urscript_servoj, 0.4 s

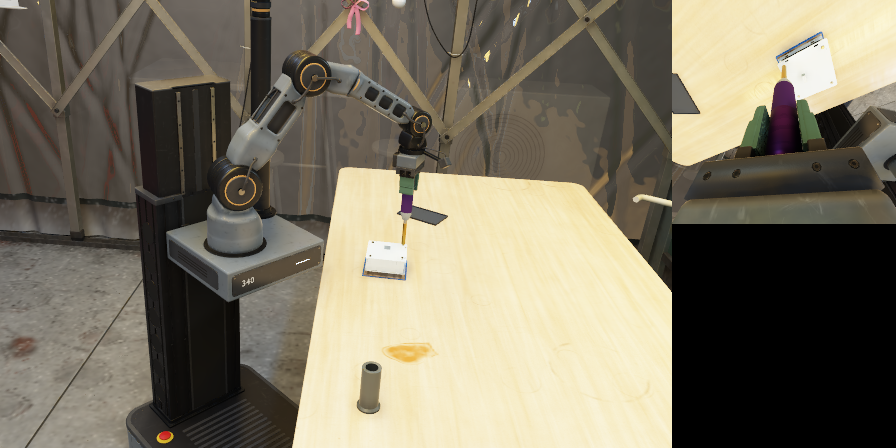R joints -70 28 91 -1 60 47, 226 461 994, 2 0 -100, 40 -92 0, 32. Torso joints 494. Base. Camera 1265 -820 1613, -65 63 -41, 68 73 5
servoj([-1.2303, 0.4912, 1.5961, -0.0258, 1.0491, 0.8241])
rq_move(169)
set_torso([0.494])
set_base([0.000, 0.000, 0.0000])

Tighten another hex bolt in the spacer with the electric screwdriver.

servoj([-1.2312, 0.5007, 1.5956, -0.0279, 1.0452, 0.8259])
rq_move(253)
set_base([0.000, 0.000, -0.0002])
